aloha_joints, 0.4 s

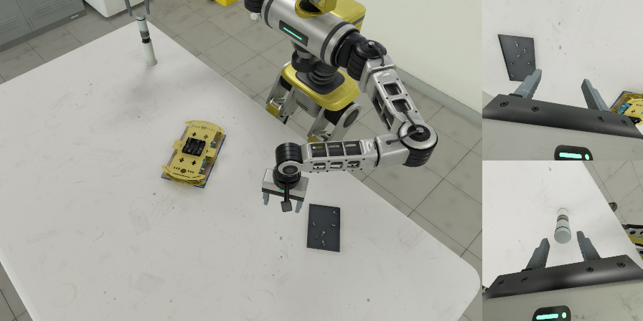R joints 93 96 -78 83 -92 105 -74, 307 -603 1002, 0 0 -100, -88 48 0, 54. L joints 89 64 -94 104 -92 85 73, 432 311 897, 0 0 -100, 54 -84 0, 78. Torso joints 381. Base. Camera 858 651 1822, -38 -46 -80, -76 65 -1
[1.557, 1.112, -1.648, 1.811, -1.599, 1.484, 1.277, 0.71, 1.623, 1.670, -1.362, 1.449, -1.608, 1.828, -1.298, 0.49, 0.381, 0.000, 0.000, 0.000]

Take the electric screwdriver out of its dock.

[1.567, 1.114, -1.642, 1.813, -1.591, 1.497, 1.276, 0.71, 1.551, 1.695, -1.428, 1.475, -1.580, 1.694, -1.292, 0.45, 0.375, 0.000, 0.000, 0.000]
